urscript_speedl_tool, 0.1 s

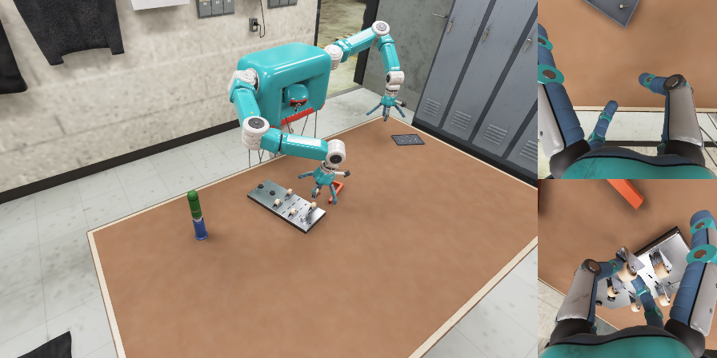R 191 815 894, -19 97 15, -63 0 -78, 18, tips 0 -16 124, 86 0 116, 0 15 124, -87 0 116. L 633 804 1478, 0 100 -1, -18 -1 -98, 42, tips 0 28 124, 96 0 108, 0 -28 123, -92 0 112. Base. Camera 895, 0 65 76, 100 0 0

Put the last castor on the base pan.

speedl(in_tool([-0.037, 0.120, 0.034, -0.03, -0.05, 0.11]), a=5) # right
rq_move(249) # right
set_thumb([0.000, 0.000, 0.000]) # right
set_index([0.000, 0.000, 0.000]) # right
set_middle([0.000, 0.000, 0.000]) # right
set_ring([0.000, 0.000, 0.000]) # right
speedl(in_tool([0.000, 0.000, 0.000, 0.00, 0.00, 0.00]), a=5) # left
rq_move(170) # left
set_thumb([0.000, 0.000, 0.000]) # left
set_index([0.000, 0.000, 0.000]) # left
set_middle([0.000, 0.000, 0.000]) # left
set_ring([0.000, 0.000, 0.000]) # left
set_base([0.000, 0.000, 0.00])
